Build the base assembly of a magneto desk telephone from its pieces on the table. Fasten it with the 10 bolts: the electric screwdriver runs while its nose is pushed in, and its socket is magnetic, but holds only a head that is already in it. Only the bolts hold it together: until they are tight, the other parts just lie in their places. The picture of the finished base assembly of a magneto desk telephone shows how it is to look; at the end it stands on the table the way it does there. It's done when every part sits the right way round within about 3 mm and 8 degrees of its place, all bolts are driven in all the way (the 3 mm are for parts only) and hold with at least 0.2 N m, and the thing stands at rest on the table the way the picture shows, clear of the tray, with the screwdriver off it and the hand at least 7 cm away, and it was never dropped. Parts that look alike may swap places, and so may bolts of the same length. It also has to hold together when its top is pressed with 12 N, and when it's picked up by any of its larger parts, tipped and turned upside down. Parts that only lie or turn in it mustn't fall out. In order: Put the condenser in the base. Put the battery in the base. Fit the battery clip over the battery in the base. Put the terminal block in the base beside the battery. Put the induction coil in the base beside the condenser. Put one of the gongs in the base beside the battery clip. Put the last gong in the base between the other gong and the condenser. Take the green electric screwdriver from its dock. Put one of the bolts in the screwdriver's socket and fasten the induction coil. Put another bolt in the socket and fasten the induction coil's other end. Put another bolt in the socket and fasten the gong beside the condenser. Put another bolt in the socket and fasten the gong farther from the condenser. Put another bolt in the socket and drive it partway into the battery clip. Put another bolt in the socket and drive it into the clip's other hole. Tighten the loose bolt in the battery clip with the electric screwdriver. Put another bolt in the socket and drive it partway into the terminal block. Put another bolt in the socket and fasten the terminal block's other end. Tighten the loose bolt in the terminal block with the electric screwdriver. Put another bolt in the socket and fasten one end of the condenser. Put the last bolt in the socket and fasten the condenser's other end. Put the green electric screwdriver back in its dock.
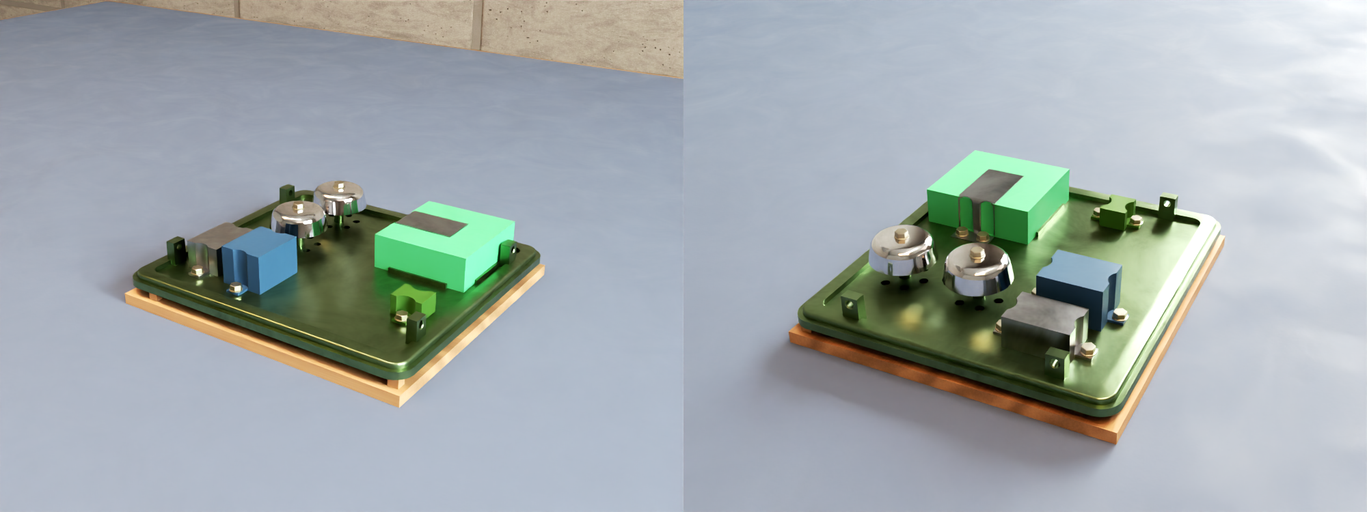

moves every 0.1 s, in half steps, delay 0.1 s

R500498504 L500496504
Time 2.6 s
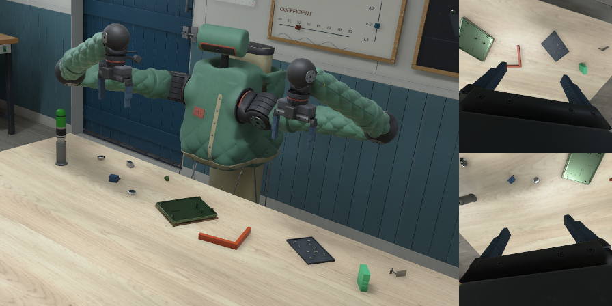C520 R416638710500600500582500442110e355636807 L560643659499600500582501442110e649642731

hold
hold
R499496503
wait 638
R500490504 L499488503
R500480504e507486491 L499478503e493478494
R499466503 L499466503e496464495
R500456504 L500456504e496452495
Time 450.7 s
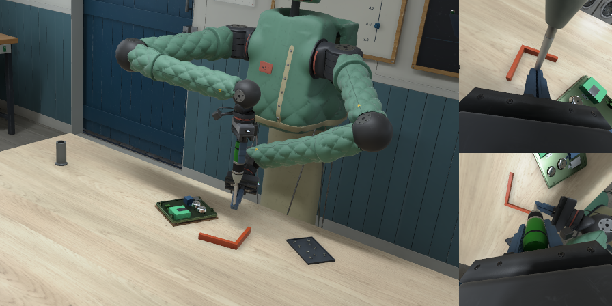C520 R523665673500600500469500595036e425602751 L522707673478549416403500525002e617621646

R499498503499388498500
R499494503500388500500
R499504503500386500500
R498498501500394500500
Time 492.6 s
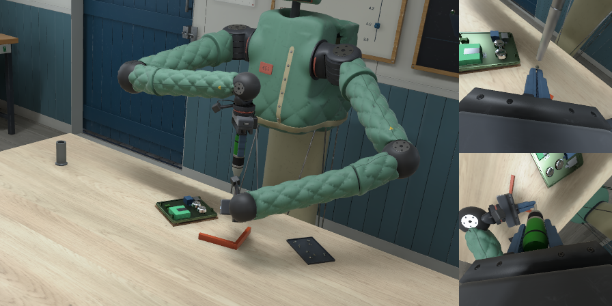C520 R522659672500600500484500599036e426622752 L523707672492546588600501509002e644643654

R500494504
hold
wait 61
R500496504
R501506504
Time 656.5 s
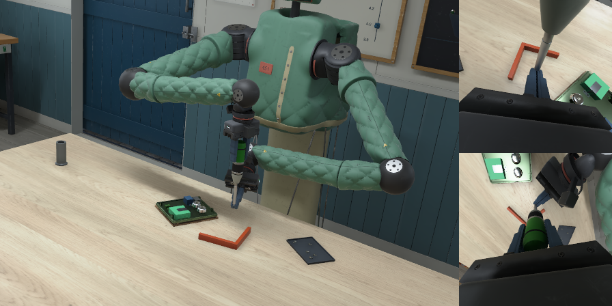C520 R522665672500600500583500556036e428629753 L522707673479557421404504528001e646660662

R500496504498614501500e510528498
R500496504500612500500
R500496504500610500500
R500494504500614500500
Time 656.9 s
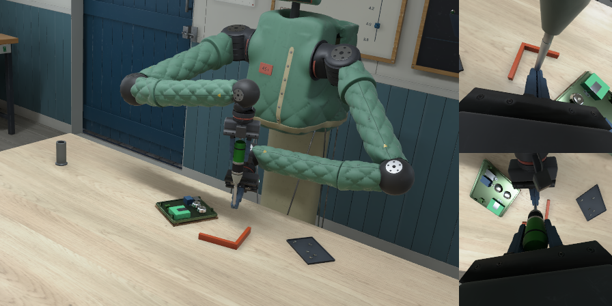C520 R522665672500600499598500480036e429634753 L522707673479557420404504528001e646661662

R500496504500614500500e515530500
R500496504500610500500
R500498504501578502500
R500498504501534502500
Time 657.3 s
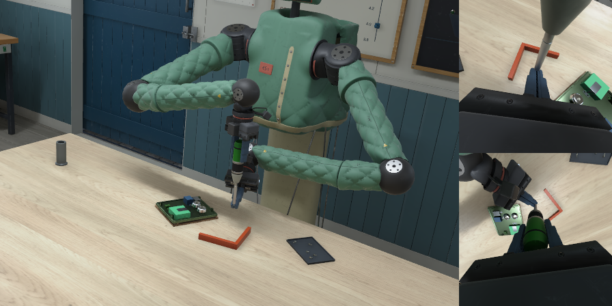C520 R522664672500600499554499416036e431640754 L522707672479557420404504528001e646660662

R499496503
hold
hold
hold
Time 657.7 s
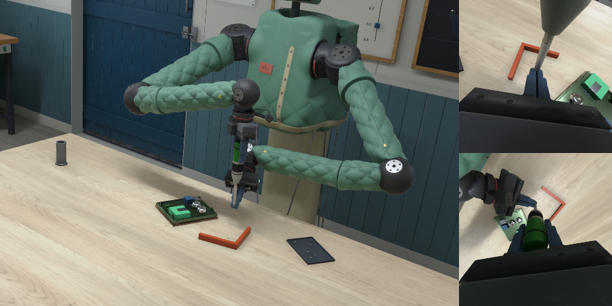C520 R522664672500600499541499409036e432642754 L522707673479557420404504528002e646660662

hold
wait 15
Re499492496
R500494504e494480496
R499494503500476500500e485454495
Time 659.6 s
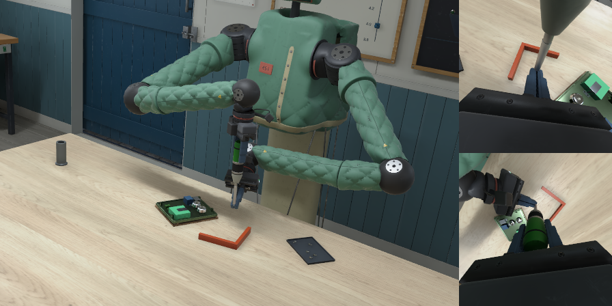C520 R522664672500600499541499409036e432642754 L522707673479557420404504528002e646660662

R499494503501438502500
R498496505501408502500e488460496
R500498504498396501500
R497496503500390500500
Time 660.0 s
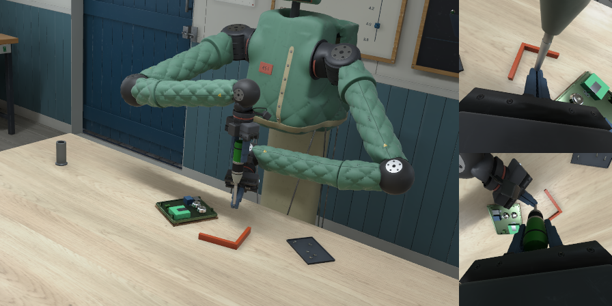C520 R522664672500600499571499430036e429633753 L522707673479557420404504528002e646660662

R500496504501388502500
R500496504501388502500e498474494
R501496504501388502500
R499496503501386502500
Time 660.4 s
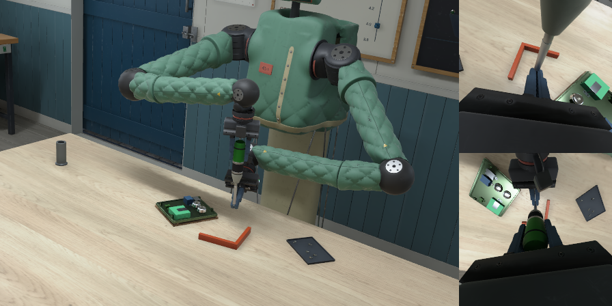C520 R522664672500600498600500501036e427628754 L522707673479557420404504528002e646660662

R500496504501386502500
R499496503501388502500e500480494
R500498504501386502500
R500498504501404502500
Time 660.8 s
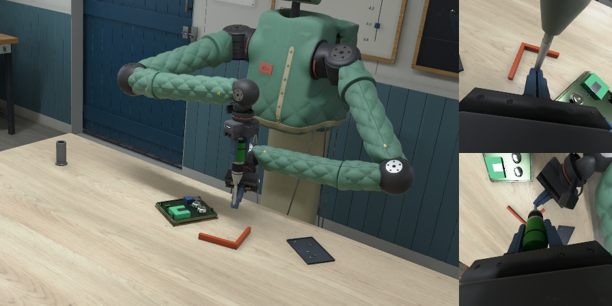C520 R522664672501600499568500573036e426624753 L522707673479557420404504528002e646660662

R500496504501444502500
hold
hold
hold
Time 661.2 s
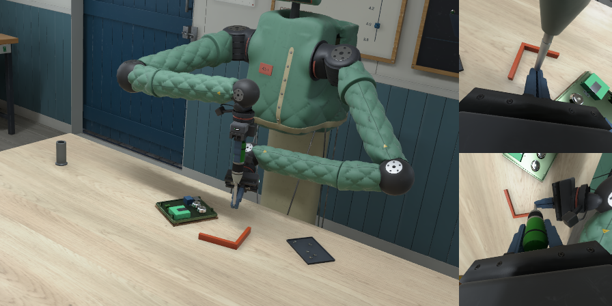C520 R523664673501600499531501595036e425622753 L522707673479557420404504528002e646661662

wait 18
R500498504
R500498504503512501500
R502498506502552499500e507508497
R502498506502592499500
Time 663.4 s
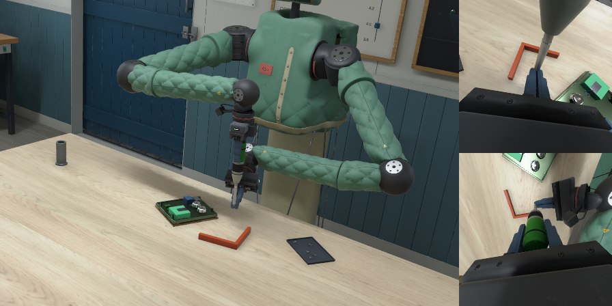C520 R523665673501600499534501594036e426622753 L522707673479557421404504528002e646661662

R501496504502610499500
R501500504502612499500
R501496502502612499500e509526496
R501496502502612499500
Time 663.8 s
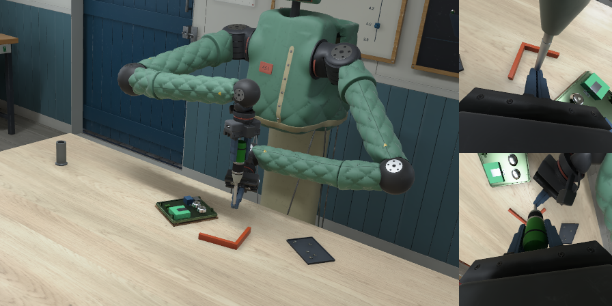C520 R523665672500600499587501549036e427625753 L522707673479557421404504528001e646660662

R501496502501612497500
R501496504499614498500e510528498
R501498504499614498500
R501498502499614498500
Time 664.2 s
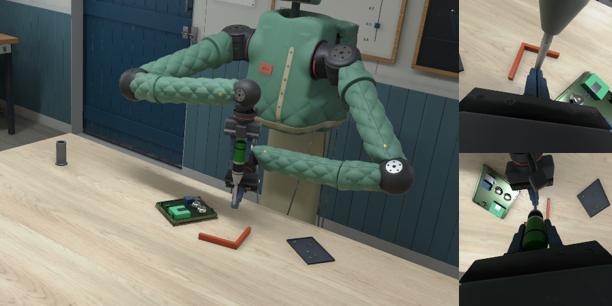C520 R523664672499600499596501473036e428629753 L522707672479557420404504528001e646660662

R500496500499612498500
R501498502499598498500e513528499
R501496502499560498500
R501496502
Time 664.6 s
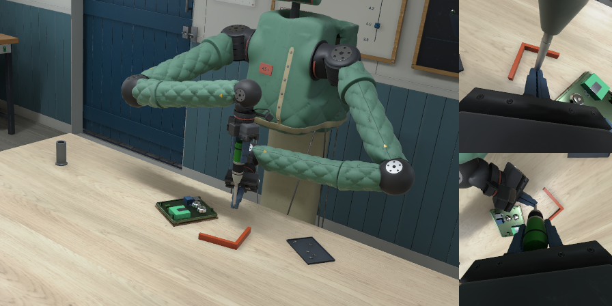C520 R523665672499600499549500413036e430635753 L522707672479557420404504528001e646660662

hold
hold
hold
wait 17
Re497490499
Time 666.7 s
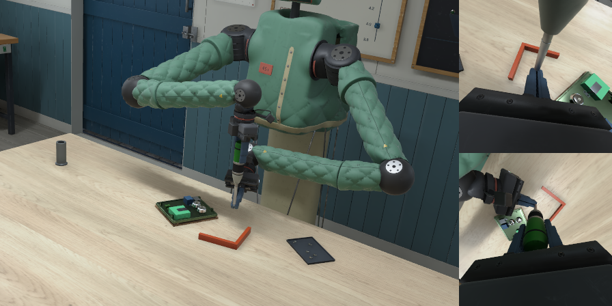C520 R523665672499600500541500409036e430635752 L522707672479557420404504528002e646660662

R501496504497490499500e488466498
R501496504497456499500e487456499
R502496506499420498500
R500494506499398498500
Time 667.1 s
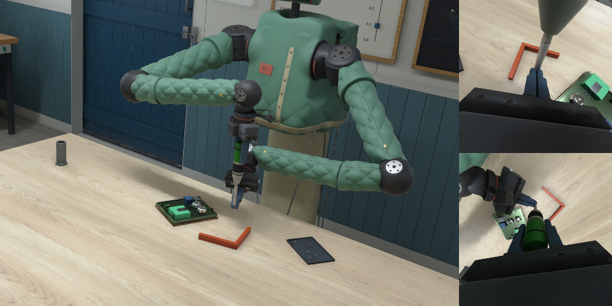C520 R523665672498600499552500415036e428629752 L523707672479557420404504528001e646660662

R500498506499392498500e494484500
R498496505501388497500
R500496506501392497500
R500496506501426497500
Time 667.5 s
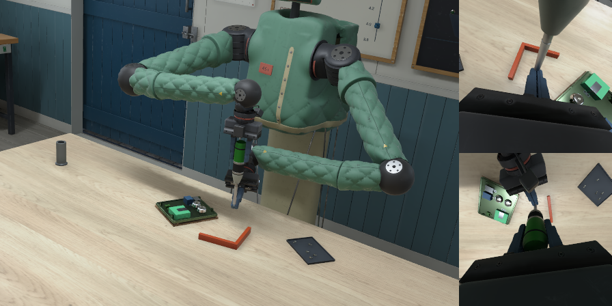C520 R523665672499600499596501473036e426624752 L522707673479557420404504528001e646661662

hold
R501496504502494499500
hold
hold
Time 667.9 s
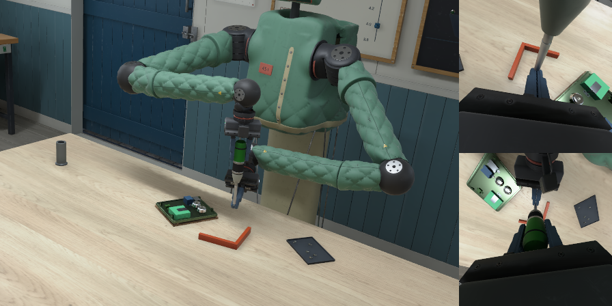C520 R523664673499600498600501506036e426623753 L522707673479557420404504528000e646660662

hold
hold
hold
hold
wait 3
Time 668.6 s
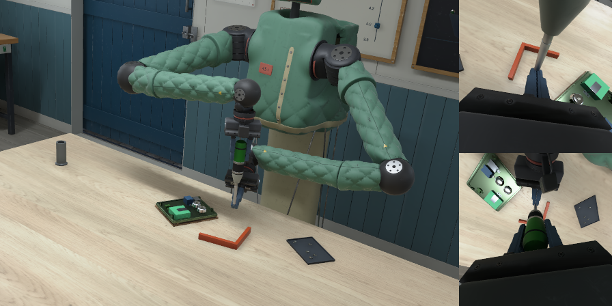C520 R523664672499600498600501506036e426623753 L522707673479557420404504528000e646660662

hold
hold
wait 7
R501494504
R500482504
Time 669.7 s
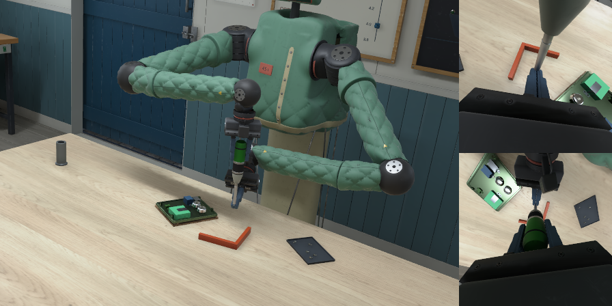C520 R523664672499600498600501506036e426623753 L522707673479557420404504528000e646660662

R500472504
R500466504
R501470502
R501480502e503490497 L499500503
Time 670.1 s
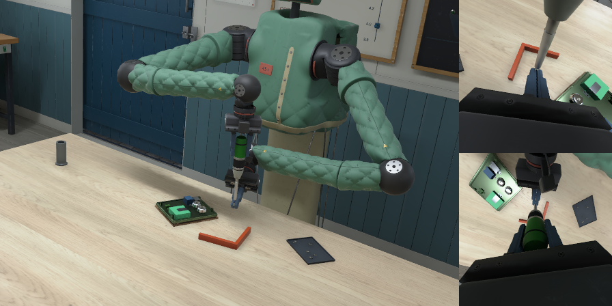C520 R523660673500600499600500506036e426621752 L522707673479557420404504528000e646660662

hold
hold
hold
hold
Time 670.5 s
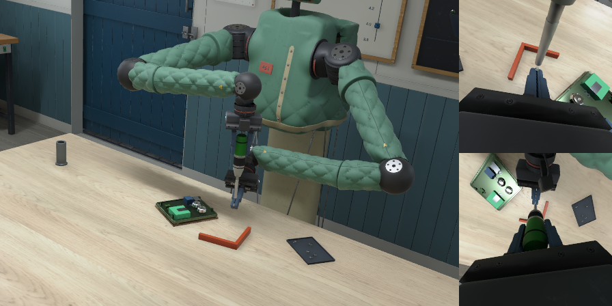C520 R523659673500600499600500506036e426620752 L522707673479557420404504528001e646660662

hold
hold
R500494504
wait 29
R498502501
R496512500
R495516498
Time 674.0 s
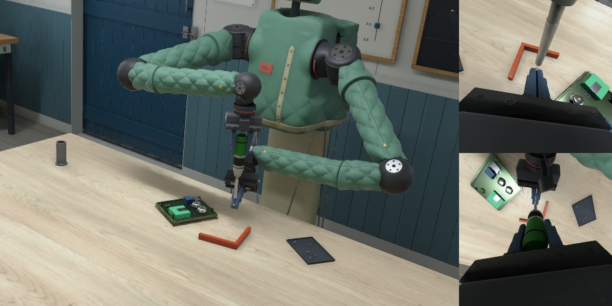C520 R523660673500600499600500506036e426620752 L522707672479557420404504528002e646660662

R496512500
R498504501 L501494504
L501494504
hold
